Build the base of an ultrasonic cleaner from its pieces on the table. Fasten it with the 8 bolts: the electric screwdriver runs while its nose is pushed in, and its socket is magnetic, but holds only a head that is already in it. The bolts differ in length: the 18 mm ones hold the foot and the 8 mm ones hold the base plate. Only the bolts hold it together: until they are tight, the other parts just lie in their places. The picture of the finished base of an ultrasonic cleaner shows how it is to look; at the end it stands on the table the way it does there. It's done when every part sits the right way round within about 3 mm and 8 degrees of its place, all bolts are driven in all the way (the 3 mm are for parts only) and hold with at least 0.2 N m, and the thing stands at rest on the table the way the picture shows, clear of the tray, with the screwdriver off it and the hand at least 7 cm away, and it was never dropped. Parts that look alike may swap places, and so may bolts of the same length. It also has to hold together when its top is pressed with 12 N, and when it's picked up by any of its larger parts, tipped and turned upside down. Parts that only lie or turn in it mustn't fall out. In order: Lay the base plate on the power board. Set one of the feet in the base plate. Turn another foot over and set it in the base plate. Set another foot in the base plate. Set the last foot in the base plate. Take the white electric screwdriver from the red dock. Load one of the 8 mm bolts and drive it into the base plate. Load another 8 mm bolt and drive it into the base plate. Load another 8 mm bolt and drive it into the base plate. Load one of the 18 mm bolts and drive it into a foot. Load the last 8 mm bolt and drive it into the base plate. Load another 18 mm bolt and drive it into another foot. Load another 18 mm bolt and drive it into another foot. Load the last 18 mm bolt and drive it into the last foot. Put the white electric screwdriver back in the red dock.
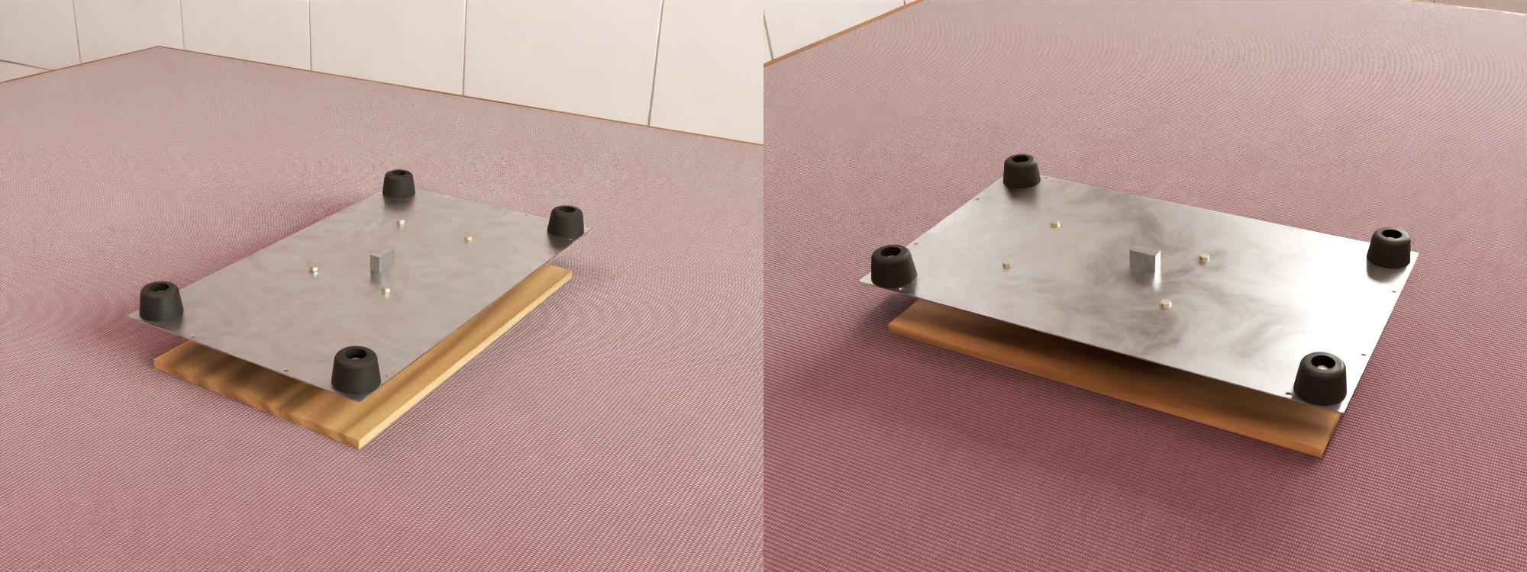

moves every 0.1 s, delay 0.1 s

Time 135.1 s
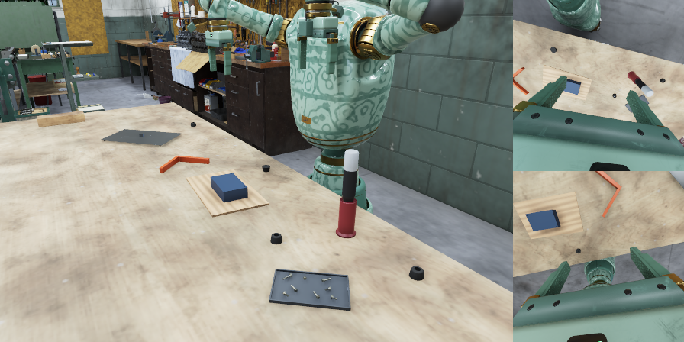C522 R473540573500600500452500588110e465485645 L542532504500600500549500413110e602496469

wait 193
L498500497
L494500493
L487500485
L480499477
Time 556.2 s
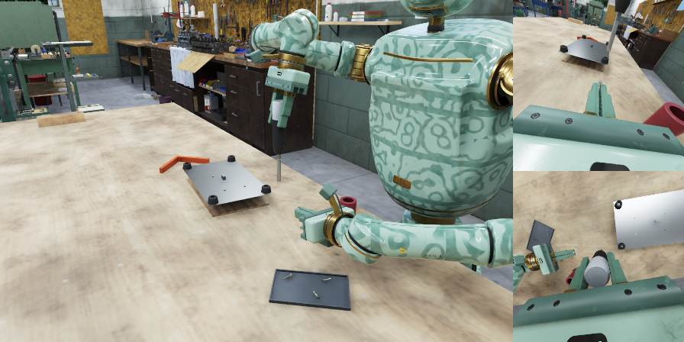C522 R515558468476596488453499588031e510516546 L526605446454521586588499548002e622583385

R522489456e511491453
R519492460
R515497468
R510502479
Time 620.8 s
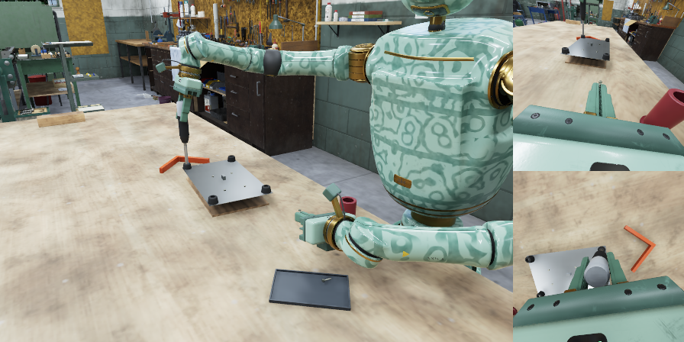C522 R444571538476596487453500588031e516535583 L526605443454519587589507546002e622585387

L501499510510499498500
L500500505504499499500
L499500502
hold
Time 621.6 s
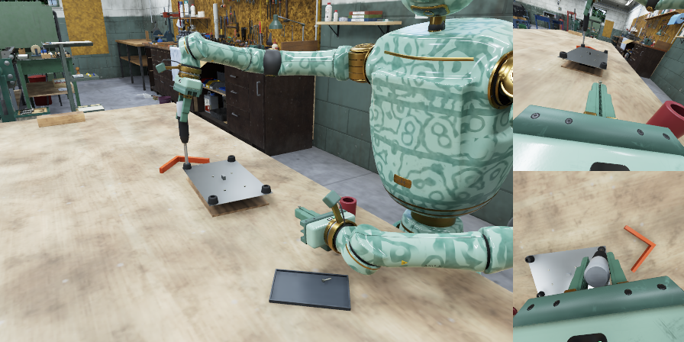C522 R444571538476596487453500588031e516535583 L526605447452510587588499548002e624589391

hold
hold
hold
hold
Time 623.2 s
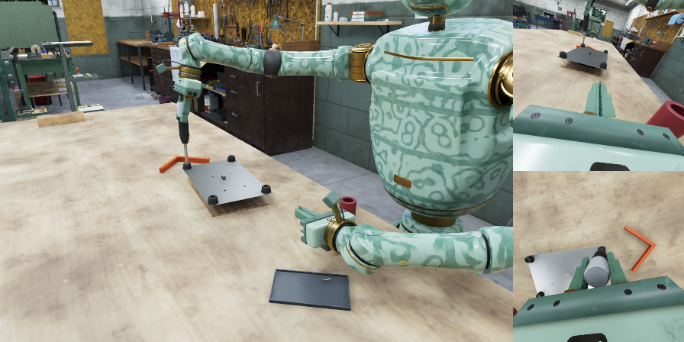C522 R444572538476596487453500588031e516535583 L526605447452510587588499548002e624589391

R500504500
hold
hold
R500504501
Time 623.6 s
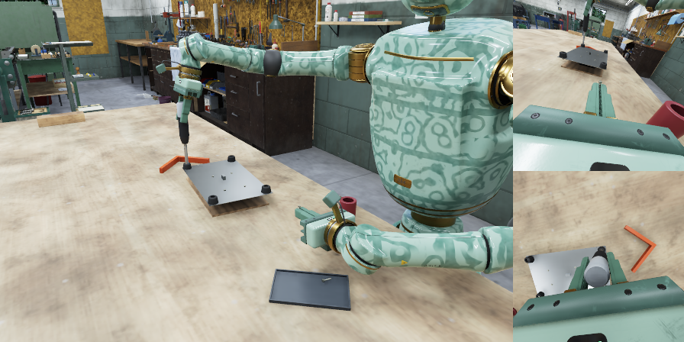C522 R444572538476596487453500588031e516535583 L526605447452510587588499548002e624589391

R500505501
hold
hold
hold
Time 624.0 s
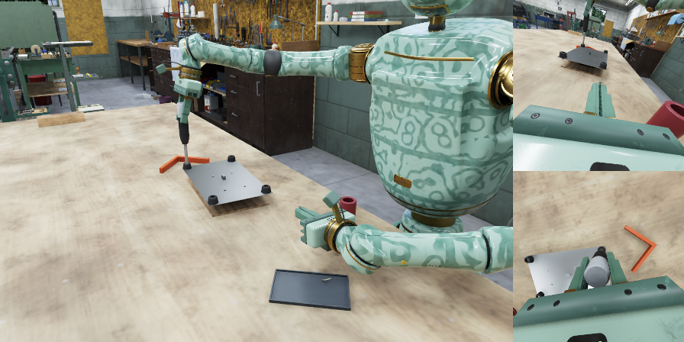C522 R444572538476596487453500588031e516535583 L526605447452510587588499548002e624589391

hold
R500505500
hold
hold
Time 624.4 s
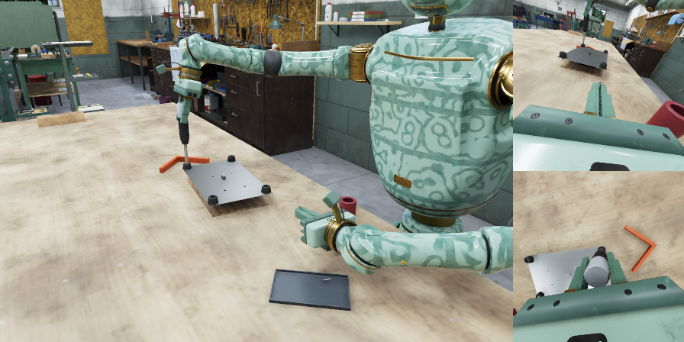C522 R444573538476596487453500588031e516535583 L526605447452510587588499548002e624589391

R500505501
hold
hold
hold
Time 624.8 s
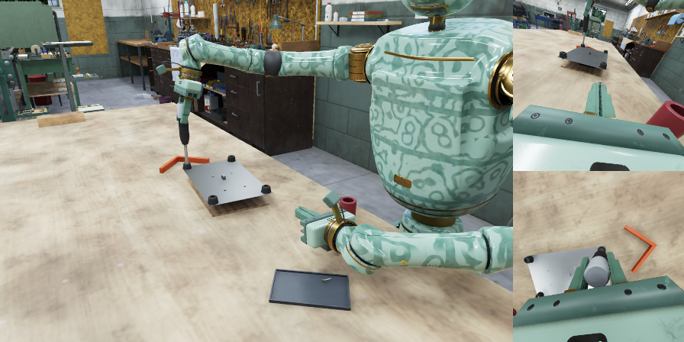C522 R444573538476596487453500588031e517535583 L526605447452510587588499548002e624589391

hold
hold
hold
hold
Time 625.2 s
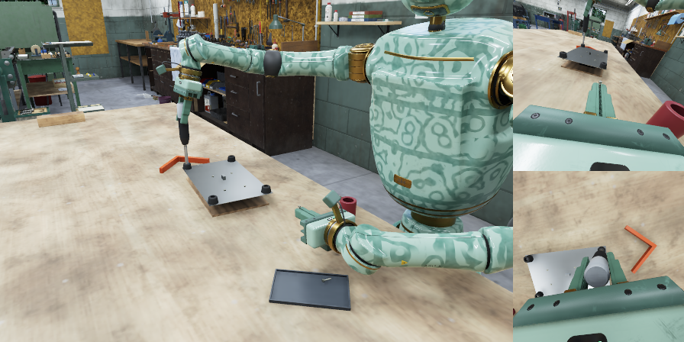C522 R444573538476596487452500588031e516535583 L526605447452510587588499548002e624589391

hold
hold
hold
hold
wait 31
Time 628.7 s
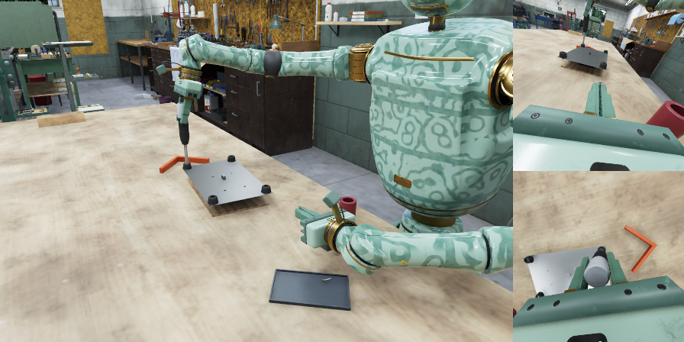C522 R444573538476596487453500588031e517535583 L526605447452510587588499548002e624589391

hold
hold
hold
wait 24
R500491501
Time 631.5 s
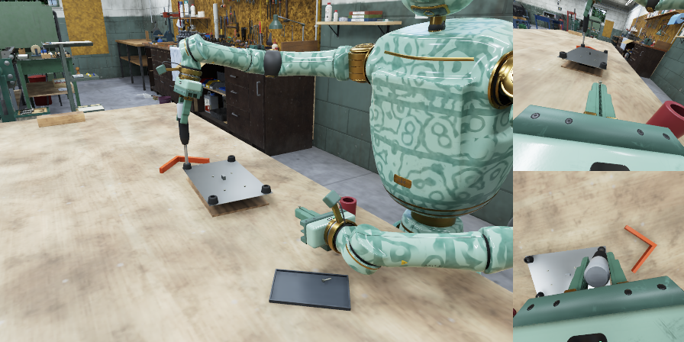C522 R444573538476596487453500588031e517535583 L526605447452510587588499548002e624589391

R500470502
R503466499
R508478493
R515492484
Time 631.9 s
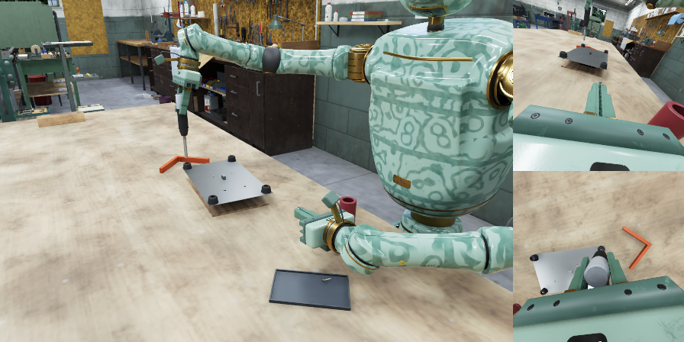C522 R444564538476596487453500588031e516532582 L526605447453510587588499548002e624589391

R521496476
R528495469
R533494464
R537494462
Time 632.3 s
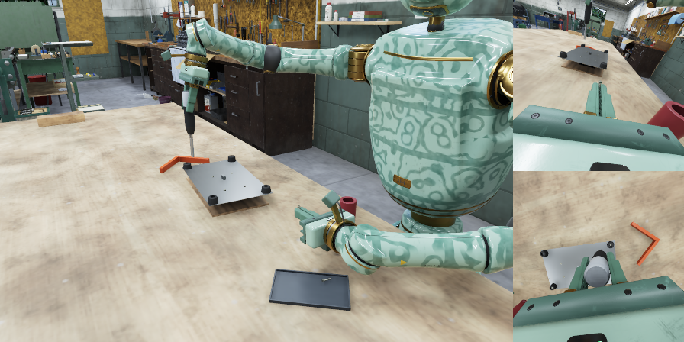C522 R452562529476596487453500588031e516531582 L526605447453510587588499548002e624589391

R538495461
R537494460
R537494460
R536494460
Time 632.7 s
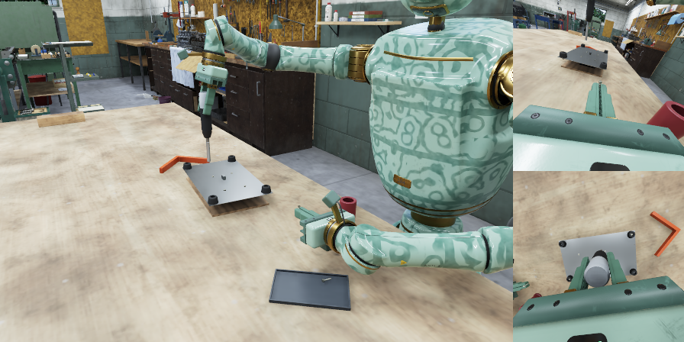C522 R467560512476596487453500588031e515529579 L526605447453510587588499548002e624589391

R535494459
R535493459
R537494458
R537495459
